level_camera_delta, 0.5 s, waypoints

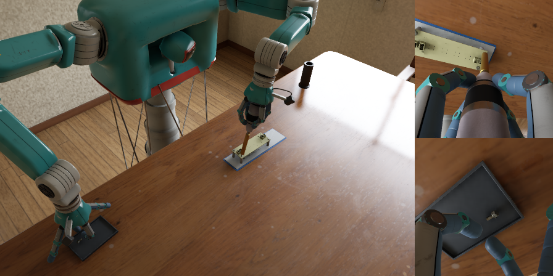R -323 790 496, 0 100 0, -84 0 55, 10, tips 0 -12 111, 93 0 111, 0 12 111, -96 0 109. L 135 654 792, -17 98 -14, 29 -9 -95, 26, tips 0 21 121, 20 0 122, 0 -19 122, -19 0 122. Base. Camera 816, 0 67 74, 100 -1 0

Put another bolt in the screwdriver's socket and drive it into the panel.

R500500500500500500501t500500500i503500497m500500500r500500500 L495499495507499493485t500475484i458506460m501536468r541508464 B500500500
